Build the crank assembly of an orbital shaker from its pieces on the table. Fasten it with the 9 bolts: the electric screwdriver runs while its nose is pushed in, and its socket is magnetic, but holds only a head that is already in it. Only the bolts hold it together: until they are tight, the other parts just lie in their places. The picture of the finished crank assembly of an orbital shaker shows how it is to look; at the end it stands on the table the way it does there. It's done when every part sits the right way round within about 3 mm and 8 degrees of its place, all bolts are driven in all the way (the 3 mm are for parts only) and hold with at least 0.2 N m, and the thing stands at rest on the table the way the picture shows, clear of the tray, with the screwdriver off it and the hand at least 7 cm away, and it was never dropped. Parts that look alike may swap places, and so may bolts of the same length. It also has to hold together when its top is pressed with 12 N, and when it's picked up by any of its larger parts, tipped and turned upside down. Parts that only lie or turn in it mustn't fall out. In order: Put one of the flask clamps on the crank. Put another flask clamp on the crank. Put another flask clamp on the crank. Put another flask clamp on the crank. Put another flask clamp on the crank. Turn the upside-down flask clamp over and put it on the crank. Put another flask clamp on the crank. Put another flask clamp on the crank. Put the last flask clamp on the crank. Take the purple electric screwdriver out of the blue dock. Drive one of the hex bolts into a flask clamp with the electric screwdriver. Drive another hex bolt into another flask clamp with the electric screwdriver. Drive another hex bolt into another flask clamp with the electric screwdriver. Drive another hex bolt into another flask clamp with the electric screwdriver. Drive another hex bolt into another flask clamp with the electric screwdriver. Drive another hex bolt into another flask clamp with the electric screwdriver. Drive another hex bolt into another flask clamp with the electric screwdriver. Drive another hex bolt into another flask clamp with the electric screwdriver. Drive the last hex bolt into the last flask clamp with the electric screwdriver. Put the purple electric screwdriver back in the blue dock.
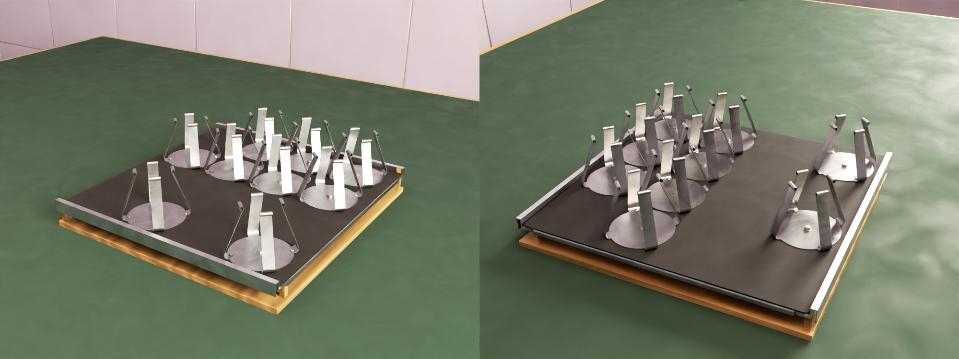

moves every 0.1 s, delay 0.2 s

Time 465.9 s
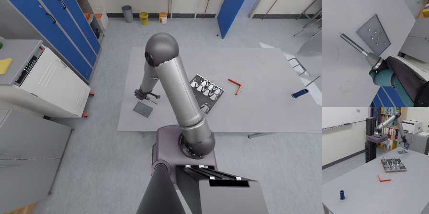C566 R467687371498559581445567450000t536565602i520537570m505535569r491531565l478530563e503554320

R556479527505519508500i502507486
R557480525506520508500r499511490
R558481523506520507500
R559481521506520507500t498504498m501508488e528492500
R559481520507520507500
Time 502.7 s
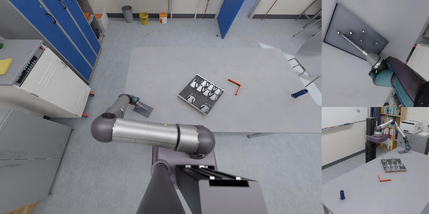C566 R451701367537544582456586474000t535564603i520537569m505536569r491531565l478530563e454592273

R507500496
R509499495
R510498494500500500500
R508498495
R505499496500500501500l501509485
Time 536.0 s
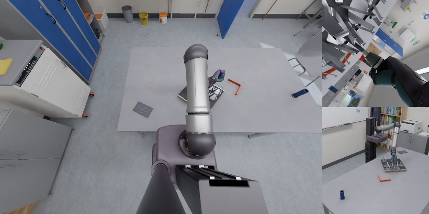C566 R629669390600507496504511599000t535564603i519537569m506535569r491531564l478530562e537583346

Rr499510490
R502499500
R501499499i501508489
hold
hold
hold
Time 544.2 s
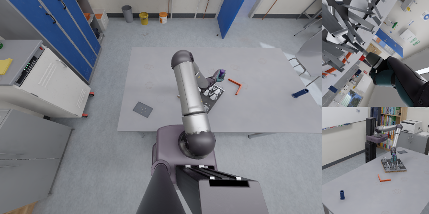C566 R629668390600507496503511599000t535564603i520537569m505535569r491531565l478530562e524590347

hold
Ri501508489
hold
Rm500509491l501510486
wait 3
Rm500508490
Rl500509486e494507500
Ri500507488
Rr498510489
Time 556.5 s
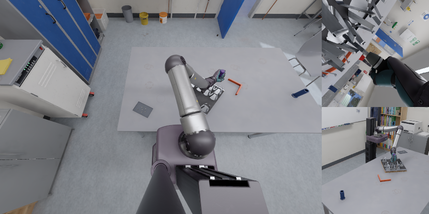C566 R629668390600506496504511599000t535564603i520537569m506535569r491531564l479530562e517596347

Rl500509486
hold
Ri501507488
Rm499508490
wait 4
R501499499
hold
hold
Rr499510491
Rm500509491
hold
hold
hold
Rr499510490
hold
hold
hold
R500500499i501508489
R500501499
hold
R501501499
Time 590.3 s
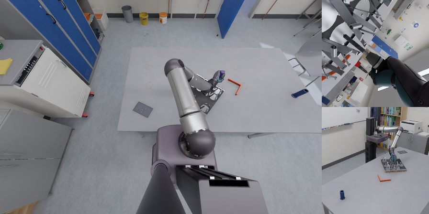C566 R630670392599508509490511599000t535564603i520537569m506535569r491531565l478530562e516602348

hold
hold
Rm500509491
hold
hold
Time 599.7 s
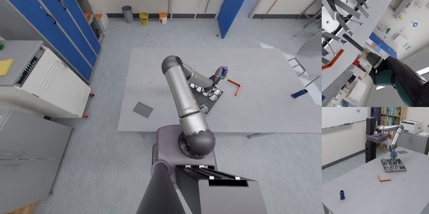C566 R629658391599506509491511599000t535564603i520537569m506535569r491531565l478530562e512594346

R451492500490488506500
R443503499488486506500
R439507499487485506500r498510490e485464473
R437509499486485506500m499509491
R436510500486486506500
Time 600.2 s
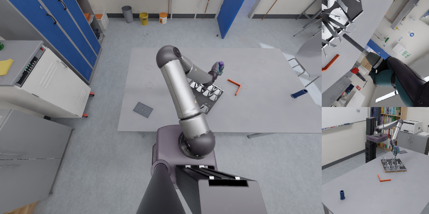C566 R614650392597513520477521595000t535564603i520537569m506535569r491531565l478530562e506577338

R437510500486486505500
R437512500486486504500
R438512499487486503500r499510490
R437512499487487503500
R437513498487487502500
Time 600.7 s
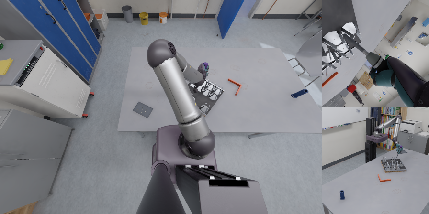C566 R588654393590525536457537583000t535564603i520537569m505535569r491531564l478530562e500564327

R436513498487487501500m500509491
R437514498487487501500
R438515497487487501500
R440515496488488500500
R440516495488488500500
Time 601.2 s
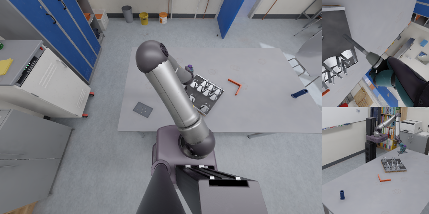C566 R562660394582533546443549566000t535564603i520537569m505535569r491531564l478530562e492559317

R439516494488488499500
R438517493488488499500
R438518493488488498500
R438519492488488498500
R438519493488488498500
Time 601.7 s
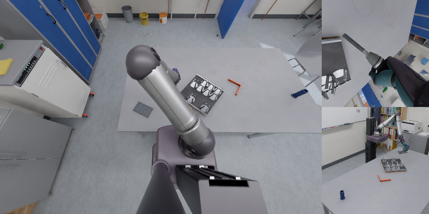C566 R537667393574541554434560546000t535564603i520537569m505535569r491531564l478530562e487558310

R437519491489488497500
R437520490489488497500i501508489
R437520488489488496500
R438520488489488496500
R439520488489489496500
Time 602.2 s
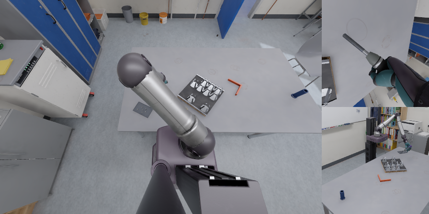C566 R511676390567546559431568524000t535564603i520537569m505535569r491531564l478530562e481560305

R440520489490489496500
R441519489490489495500e486518499
R441520488491489495500
R440521487491489494500
R439522486491488494500i501507488
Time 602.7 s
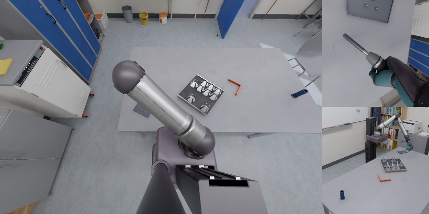C566 R485685387561550562434575503000t535564603i520537569m505535569r491531565l478530562e476566304

R442522486491489494500
R445522486491489495500
R455523487493491495500
R469524488495493497500
R483522490497496498500
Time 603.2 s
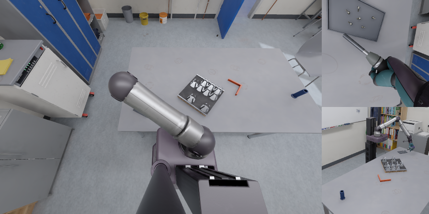C566 R461694382555553565442580484000t535564603i520537569m505535569r491531564l478530562e469576303

R494517493r499510489
R499510495
R501505497
Ri500507488m500509491
hold
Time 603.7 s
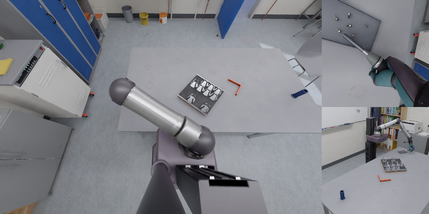C566 R453703379554553566447582477000t535564603i520537569m505535569r491531564l478530562e466584304

R501499499499500500500r499510490
hold
hold
hold
hold
hold
hold
Ri501507488
hold
hold
hold
hold
hold
hold
hold
hold
hold
Rl500509486
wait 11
Rr499510491
hold
hold
hold
hold
hold
hold
hold
hold
hold
hold
R503499499500501501500
R506499498500502501500r498510490
R508500498500503501500
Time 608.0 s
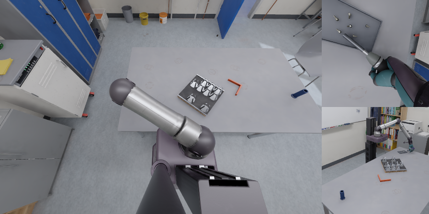C566 R453704379554553565447582477000t535564603i520537569m506535569r491531565l478530562e466585304

R509501498500503500500
R508502497500503500500r499510490
R507503496
R506501494
R507500493
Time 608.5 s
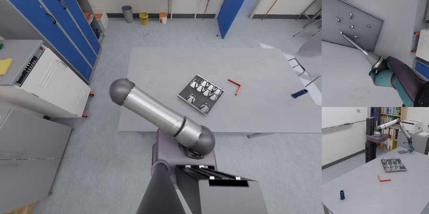C566 R456704378556553564446582479000t535564603i520537569m506535569r491531565l478530562e466585304

R510499490
R513499486
R514499483
R516499482501500501500
R516498483
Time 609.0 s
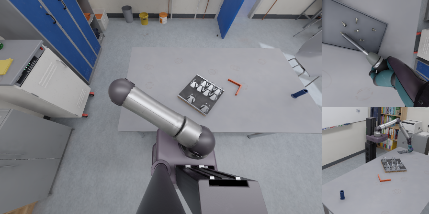C566 R459705375556554563446581479000t535564603i520537569m506535569r491531564l478530562e466583303

R516497484502502502500
R517498490501506501500m499509491
R519499496500510501500
R521500503500514500500
R522501505500516500500i500507488
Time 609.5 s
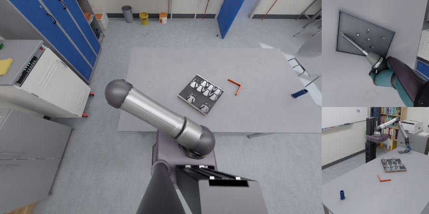C566 R465705369557553562445581481000t535564603i520537569m505535569r491531564l478530562e465580299

R522500505500518500500
R523500503500518500500
R523499502500518500500
R524499500501518500500
R524499499501518500500
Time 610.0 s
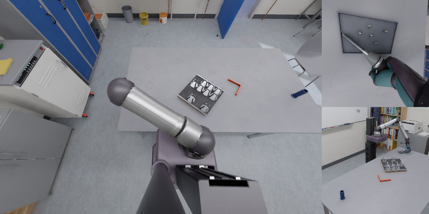C566 R474705370570554548442581492000t535564603i520537569m505535569r491531565l478530562e466581302

R524499497501518500500
R524499496501518501500i501507488m500509491
R523499495501518501500
R522499495501517501500
R520499493501516500500
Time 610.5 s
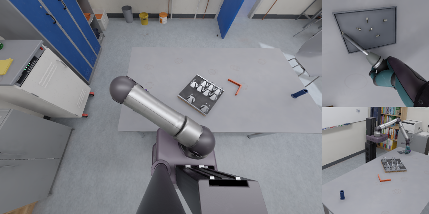C566 R483705369580553529443582507000t535564603i520537569m505535569r491531565l478530562e467582305

R515499491501513500500
R509499487501510500500
R502499484
R496499482
R494499483r500510489
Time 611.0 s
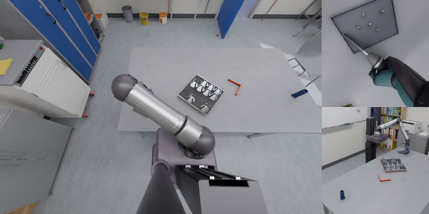C566 R490705365584554511445581519000t535564603i520537569m505535569r491531565l478530562e468582307

R494499486
R497499490l501509486
R499500493m500509492r499510490
R499501496501498503500
R500502498501497507500
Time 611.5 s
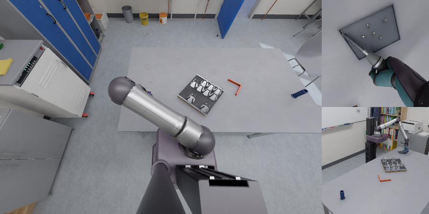C566 R488705359584554509446581521000t535564603i520537569m505535569r491531564l478530562e466581303

R499504499501495512500
R498504500502493515500
R498503499502493513500
R499501499502495510500m500509491
R500500499
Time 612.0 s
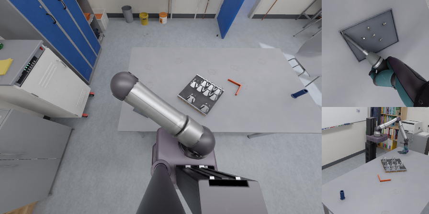C566 R487706359578562512437575519000t535564603i520537569m505535569r491531564l479530562e470577306

R500498501501498502500r498510490
R502494502501501494500
R503491504500503488500
R503489505500505485500e474522476
R503490505500505486500
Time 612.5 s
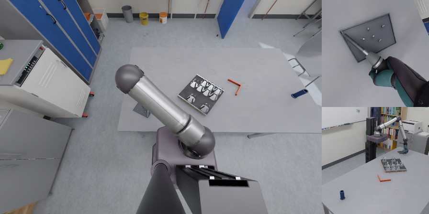C566 R487707360573567514432571518000t535564603i520537569m506535569r491531564l479530562e473574309

R502493503500504490500l500509486
hold
hold
Rr499510490
hold
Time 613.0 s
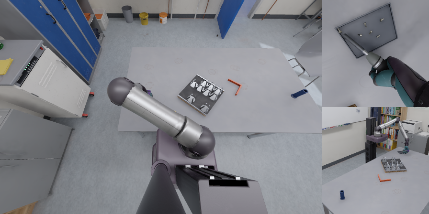C566 R488703362584553509446581521000t535564603i520537569m506535569r491531564l478530562e466581302

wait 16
Rr499510491
hold
hold
hold
hold
hold
hold
hold
Rr499510490
hold
Rm499509491
hold
hold
Ri501508489
hold
hold
hold
hold
Rl500509485
Ri501507488
R502498499
R503496498500502499500m500509491
R506494496500506495500
R509492494500511491500
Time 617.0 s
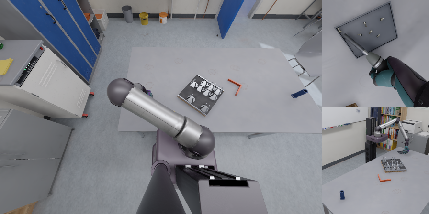C566 R488703362584553509447582521000t535564603i520537569m505535569r491531564l478530562e466582302

R513490491500516486500
R515489489499519482500
R517488488498521480500
R517489486497522479500
R516490485496523479500
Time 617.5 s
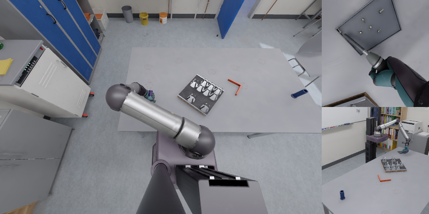C566 R493700358592538493466589529000t535564603i520537569m505535569r491531564l478530562e463587300

R515491485494523479500
R514492485493522480500
R513493486492521482500
R510494488492518485500
R508496491494514489500
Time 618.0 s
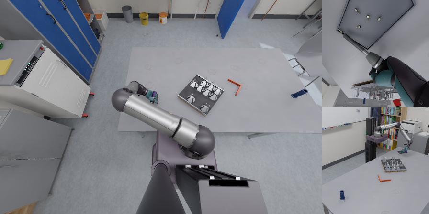C566 R499695351592508462503596527000t535564603i520537569m505535569r491531564l478530562e461600304

R505497494496509493500
Ri500507488r498510490
hold
R501499499
hold
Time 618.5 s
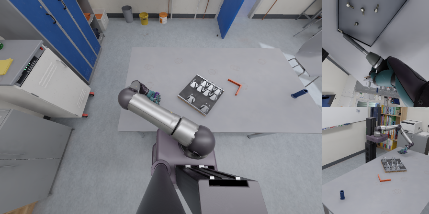C566 R501693348585493448519596519000t535564603i520537569m505535569r491531564l478530562e464608310

hold
Rm500508491r499510490
hold
Ri501507488l500509486
hold
hold
hold
hold
hold
Rm500509491
hold
hold
hold
hold
hold
hold
hold
Rr499510490
hold
hold
hold
Rl501509486
hold
hold
hold
hold
hold
hold
Rm500509492l500509486
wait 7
R501497499501501501500
R501493498501502501500
R502488495502505502500
R503486489504512505500
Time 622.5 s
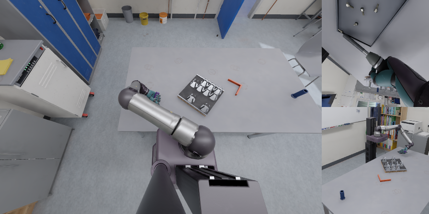C566 R501693348585493447519596518000t535564603i520537569m506535569r491531564l478530562e464608310

R503487481508520508500
R503492473511528510500e507466503
R501497467513534511500m499509491
R497501463515537511500
R493503461517538510500
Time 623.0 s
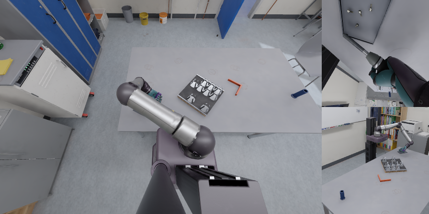C566 R501690341570504429517596523000t535564603i520537569m506535569r491531564l478530562e466599311

R487505461518538508500e505464490
R483505461519538506500
R478506462519538505500
R475506463519538503500
R472507466519537501500m500509491e496474471
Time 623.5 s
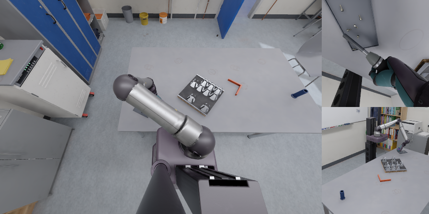C566 R494693325524530408522591535000t535564603i520537569m505535569r491531564l478530562e468585309

R471509471517534499500
R475513478513527499500
R482516486509518499500
R490515494506510500500
R495512498
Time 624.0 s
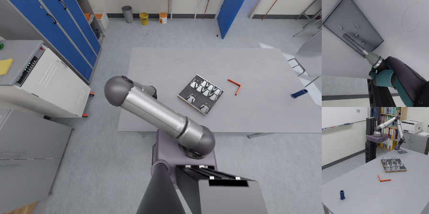C566 R481698313482550416539582540000t535564603i520537569m505535569r491531564l478530562e467575299

R498507500
R500503500501500500500i500507487
hold
hold
hold
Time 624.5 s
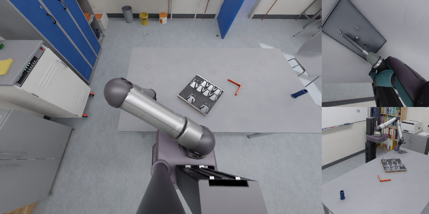C566 R479703313477553418542581541000t535564603i520537569m505535569r491531564l478530562e466577298

Rm500509491
hold
hold
hold
hold
Ri501507488
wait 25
Rm500509492
hold
hold
hold
hold
R500499500
R499501500
R498503501
R497504501
R497504502m500509491
R496502502501500499500
R495500503
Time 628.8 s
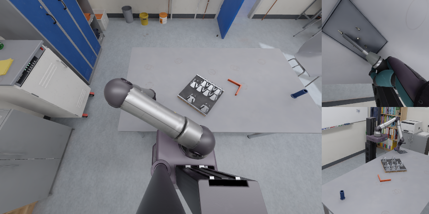C566 R478704313477553418542581541000t535564603i520537569m506535569r491531564l478530562e466578299

R493499503
R490499504
R488499505
R488498506e496507496
R490499505
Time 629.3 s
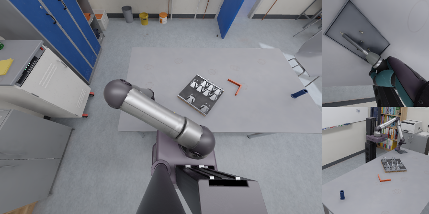C566 R475704315477554419542581541000t535564603i520537569m506535569r491531564l478530562e465579298

R493499503
R496500501
R498500501502499498500
R500500501505497496500
R501501501508495494500
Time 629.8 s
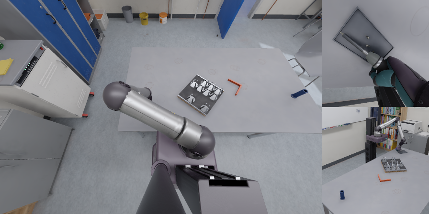C566 R471704317478554419542581541000t535564603i520537569m506535569r491531564l478530562e464580297

R502502502511494492500
R503502502511494492500
R502501502509495494500
R501500501506496496500
R502499500r498510491
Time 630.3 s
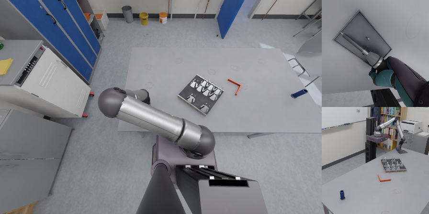C566 R472705318486563424545572552000t535564603i520537569m506535569r491531564l478530562e461580290

R503497498499500500500
R505494496493503504500
R506492494488506507500
R506491494487507508500
R504493495489506507500
